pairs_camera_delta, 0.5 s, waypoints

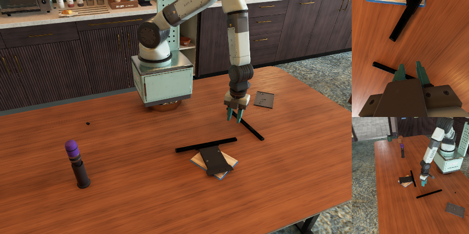R 258 6 1119, 1 81 59, -89 -26 38, 32. Camera 1505, -1 -80 -59

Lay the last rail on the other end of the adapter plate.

position x=+28 y=-41 z=+63 rotation rx=+0.0 ry=-26.6 rz=-19.3 grip=+4
